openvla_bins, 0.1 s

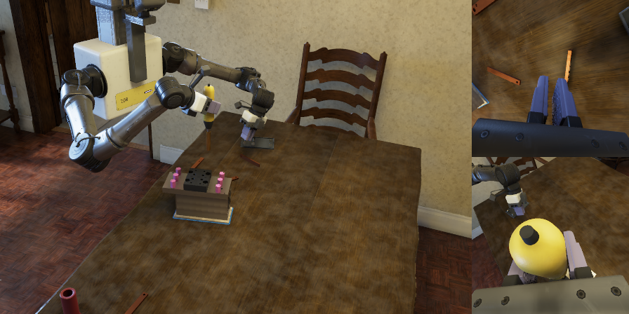R -78 -164 1527, 66 14 74, 64 41 -65, 35. L 45 -85 1976, -37 87 33, 73 5 68, 10. Base. Camera 1046, 4 -86 -51

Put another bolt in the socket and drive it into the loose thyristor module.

128 128 128 128 128 128 53 131 125 141 124 144 126 26 128 128 128
